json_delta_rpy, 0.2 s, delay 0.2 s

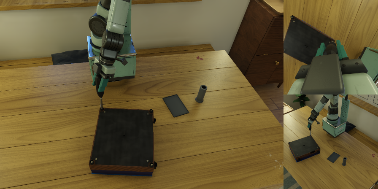R 335 -90 260, 17 -35 -92, -89 -46 1, 38. Camera 1063 -76 973, -66 17 -73, 20 98 5

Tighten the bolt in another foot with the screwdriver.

{"arm": {"position": {"x": -0.3, "y": -1.5, "z": 0.9}, "grip": 0.00}}
